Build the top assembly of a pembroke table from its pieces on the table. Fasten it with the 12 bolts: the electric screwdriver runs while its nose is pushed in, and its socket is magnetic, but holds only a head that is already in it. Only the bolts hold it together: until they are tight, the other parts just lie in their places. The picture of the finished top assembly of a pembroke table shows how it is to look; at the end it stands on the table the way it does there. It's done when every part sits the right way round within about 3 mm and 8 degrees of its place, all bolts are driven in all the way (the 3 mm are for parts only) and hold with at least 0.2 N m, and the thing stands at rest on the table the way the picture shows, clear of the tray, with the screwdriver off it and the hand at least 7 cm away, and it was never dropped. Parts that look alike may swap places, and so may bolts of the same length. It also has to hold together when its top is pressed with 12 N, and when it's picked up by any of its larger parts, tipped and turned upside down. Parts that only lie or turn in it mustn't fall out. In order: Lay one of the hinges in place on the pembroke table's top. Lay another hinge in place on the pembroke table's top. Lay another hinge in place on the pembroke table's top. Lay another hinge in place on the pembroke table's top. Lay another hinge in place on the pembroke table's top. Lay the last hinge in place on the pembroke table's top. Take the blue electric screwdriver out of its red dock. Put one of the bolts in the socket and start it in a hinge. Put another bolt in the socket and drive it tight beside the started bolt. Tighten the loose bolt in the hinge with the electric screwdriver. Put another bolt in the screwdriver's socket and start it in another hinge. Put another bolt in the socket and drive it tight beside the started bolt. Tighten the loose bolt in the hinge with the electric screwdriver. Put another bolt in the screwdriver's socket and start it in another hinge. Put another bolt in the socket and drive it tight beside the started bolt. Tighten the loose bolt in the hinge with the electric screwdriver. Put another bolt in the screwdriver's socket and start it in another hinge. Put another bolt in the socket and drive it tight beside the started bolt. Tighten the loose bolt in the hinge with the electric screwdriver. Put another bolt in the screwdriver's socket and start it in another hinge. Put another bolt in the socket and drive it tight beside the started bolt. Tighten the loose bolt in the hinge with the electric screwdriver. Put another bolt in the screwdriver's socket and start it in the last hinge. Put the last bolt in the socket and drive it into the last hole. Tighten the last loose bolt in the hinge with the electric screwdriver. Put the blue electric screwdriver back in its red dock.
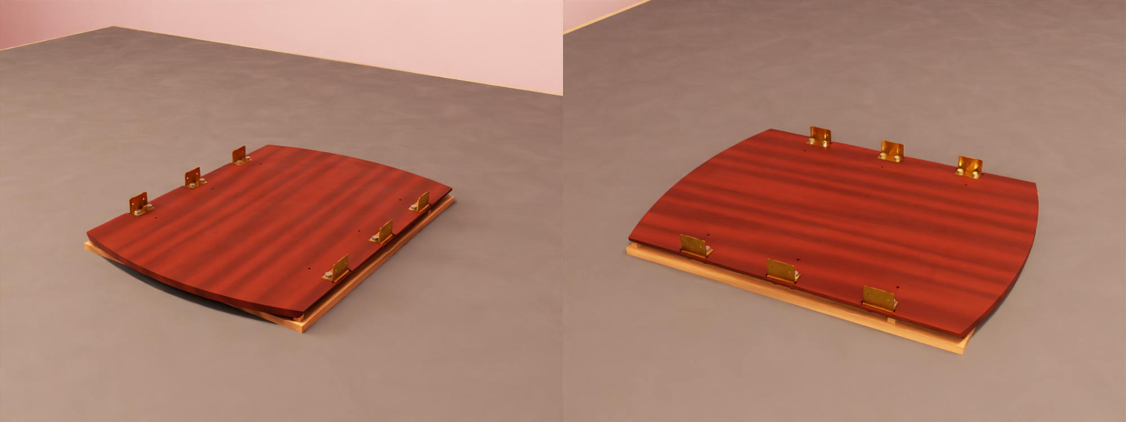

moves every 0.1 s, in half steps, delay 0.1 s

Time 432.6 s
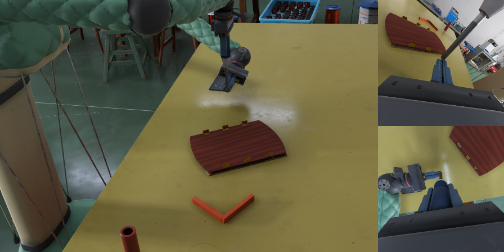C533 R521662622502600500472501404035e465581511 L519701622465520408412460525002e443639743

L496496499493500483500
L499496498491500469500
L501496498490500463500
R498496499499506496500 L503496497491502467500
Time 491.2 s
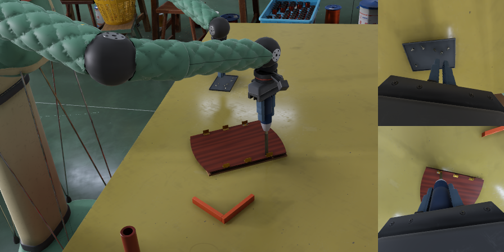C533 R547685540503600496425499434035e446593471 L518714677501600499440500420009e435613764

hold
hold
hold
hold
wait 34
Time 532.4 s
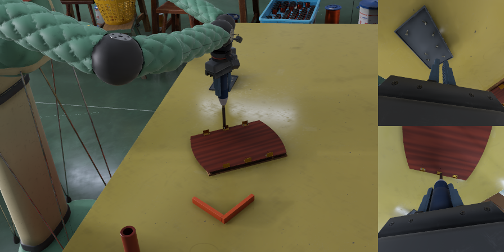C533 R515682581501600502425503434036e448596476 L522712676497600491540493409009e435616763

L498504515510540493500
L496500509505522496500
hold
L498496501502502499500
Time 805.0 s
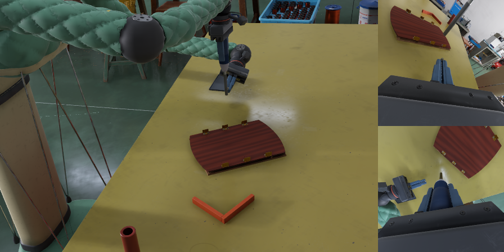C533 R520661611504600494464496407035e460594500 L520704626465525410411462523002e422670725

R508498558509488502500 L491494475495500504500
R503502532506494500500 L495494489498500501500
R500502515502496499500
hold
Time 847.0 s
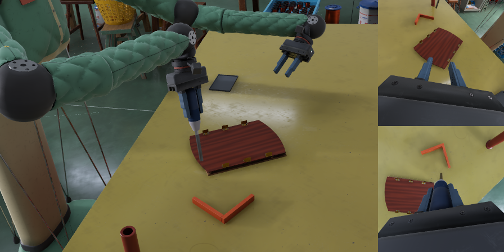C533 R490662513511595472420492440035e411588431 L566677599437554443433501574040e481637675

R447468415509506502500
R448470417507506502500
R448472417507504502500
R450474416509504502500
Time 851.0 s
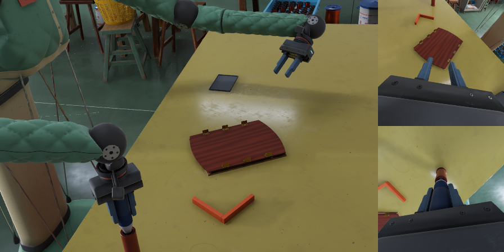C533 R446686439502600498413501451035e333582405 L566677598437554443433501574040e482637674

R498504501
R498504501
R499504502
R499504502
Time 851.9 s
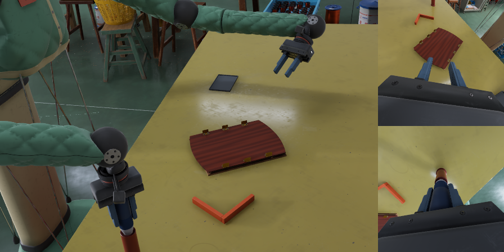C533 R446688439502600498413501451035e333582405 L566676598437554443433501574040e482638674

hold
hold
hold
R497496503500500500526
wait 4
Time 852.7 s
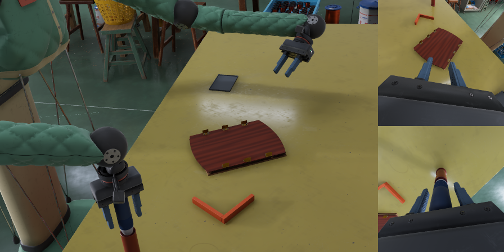C533 R446688439502600498413501451061e333582405 L566676598437554443433501574040e482637674

hold
R499490502
R499472502
R499448502
R499424502
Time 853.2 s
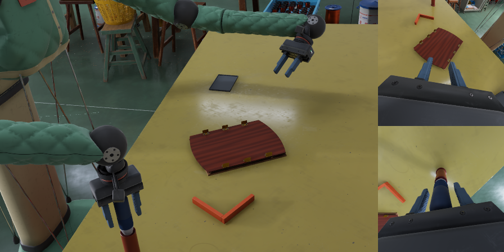C533 R446686439502600498413501451061e332582405 L566676598437554443433501574040e482637674

R497410503
R498402501
R499410502
R499428502
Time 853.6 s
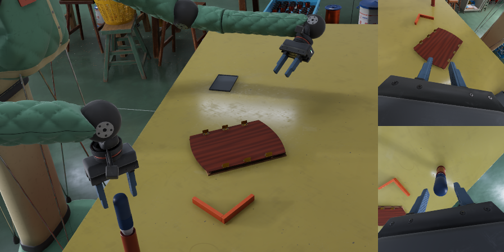C533 R446669439503600498413501451061e327578405 L566676599437554443433501574040e482638674

R499452502
R499476502
R499492502
hold
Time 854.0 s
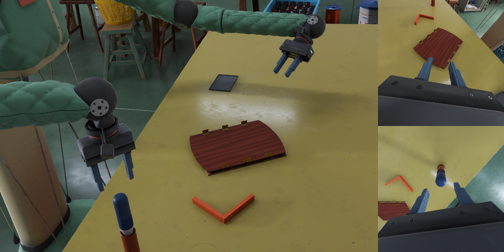C533 R446658439503600498413501451061e325576405 L566676598437554443433501574040e482637674

hold
hold
hold
hold
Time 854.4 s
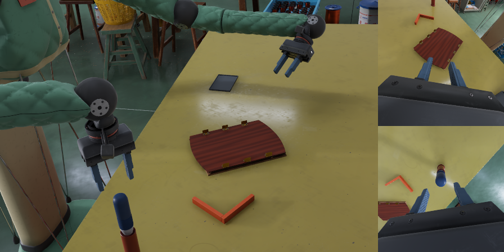C533 R446658439502600498413501451061e325576405 L566676598437554443433501574040e482637674

hold
hold
hold
hold
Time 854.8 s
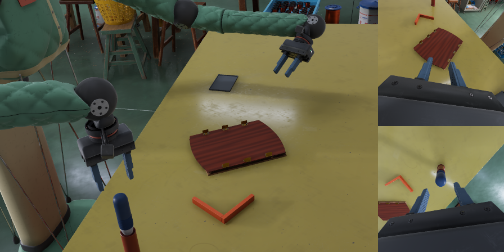C533 R446658439502600498413501451061e325576405 L566676598437554443433501574040e482637674

done
